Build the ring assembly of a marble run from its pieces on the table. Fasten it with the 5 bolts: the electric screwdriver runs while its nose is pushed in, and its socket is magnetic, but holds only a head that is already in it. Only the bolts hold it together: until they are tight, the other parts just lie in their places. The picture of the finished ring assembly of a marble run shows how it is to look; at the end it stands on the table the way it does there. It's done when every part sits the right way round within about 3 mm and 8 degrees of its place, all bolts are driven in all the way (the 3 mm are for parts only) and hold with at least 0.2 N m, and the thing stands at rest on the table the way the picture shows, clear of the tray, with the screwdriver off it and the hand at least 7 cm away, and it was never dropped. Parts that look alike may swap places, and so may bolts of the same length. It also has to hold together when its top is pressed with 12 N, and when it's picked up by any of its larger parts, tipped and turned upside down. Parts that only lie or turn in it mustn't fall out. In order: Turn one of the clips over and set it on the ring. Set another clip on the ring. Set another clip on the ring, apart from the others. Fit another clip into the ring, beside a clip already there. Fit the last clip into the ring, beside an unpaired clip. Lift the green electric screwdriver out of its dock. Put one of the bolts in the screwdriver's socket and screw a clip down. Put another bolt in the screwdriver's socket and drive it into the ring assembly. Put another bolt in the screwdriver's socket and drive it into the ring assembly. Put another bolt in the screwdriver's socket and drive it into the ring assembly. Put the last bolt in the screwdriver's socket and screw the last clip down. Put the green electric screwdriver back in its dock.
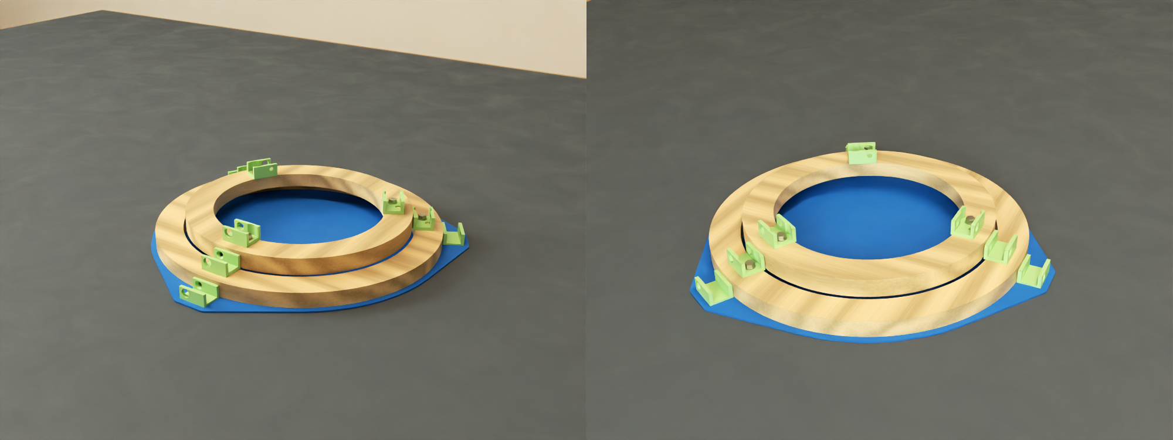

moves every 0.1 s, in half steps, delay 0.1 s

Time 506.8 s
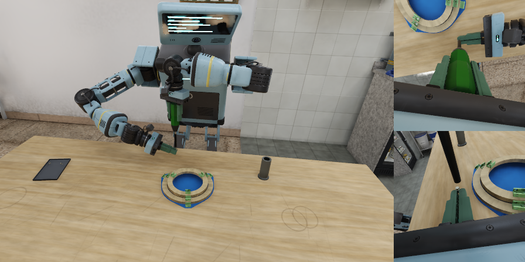C528 R481645470594533488488501401002e369606521 L480604469500600501415499553034e556557462

L502508503499500498500
L503512505
L503514505
L505510504500502500500
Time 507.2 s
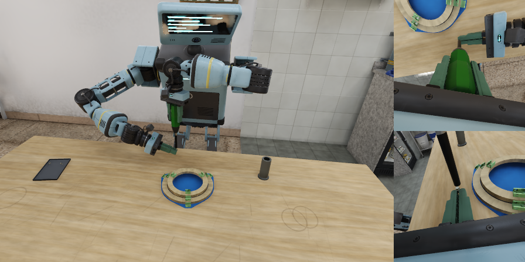C528 R481645470594533488488501401002e369606521 L480607470500600501415500553034e556559461

L504506502
L500504500500504500500
L500502500500510500500
L500500500500514500500
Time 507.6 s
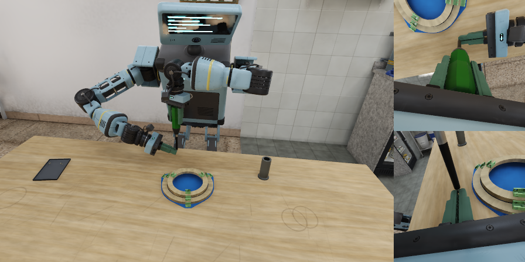C528 R481645470593534488488501401002e369606521 L481608470500600501418500557034e557560461

L501500502500518500500
L500500500500518500500
L499500498500518500500
L499500498500518500500
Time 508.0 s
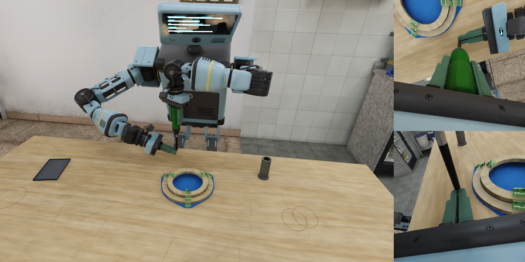C528 R481645470593534488488501401002e369606521 L481608470500600501426500567034e557561461

L500498500500518500500
L501498502500518500500
L501498502500518500500
L501498502500516500500
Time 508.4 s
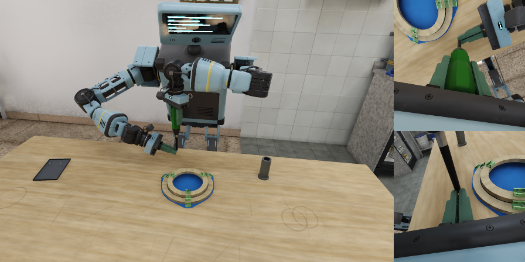C528 R481645470594533488488501401001e369606521 L481608470500600501436499577034e557562461

L498498501500514500500
L500498500499500498500
L500498500500486500500
L502500499500480500500
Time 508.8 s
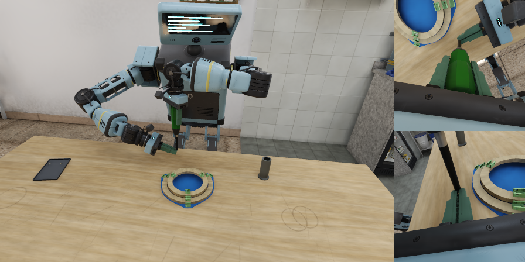C528 R481645470594533488488501401001e369606521 L481608470500600501437500577034e557562461

L502500499500478500500
L501500502499476498500
L499498503499478498500
L500500500500492500500
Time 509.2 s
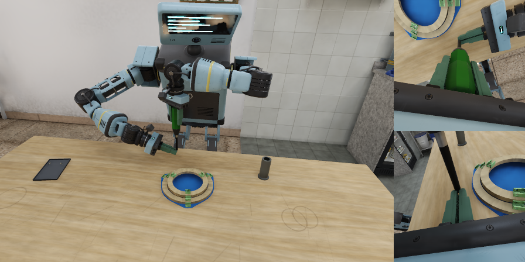C528 R481645470594534489488501401002e369606521 L481609470501600500424500565034e557561461

L500500500500508500500
L500500500500510500500
hold
hold
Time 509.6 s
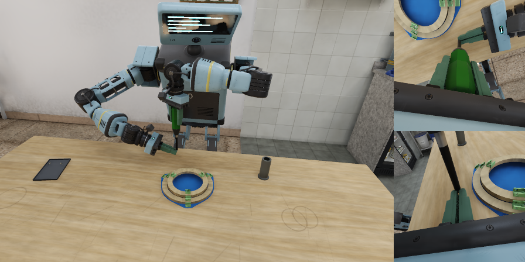C528 R481645470593534489488501401002e369606521 L481609470500600501427500569034e557562461

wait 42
R500500500499500498515
R500500500499500498508 L500498500
R500498500500500500500
L500496500
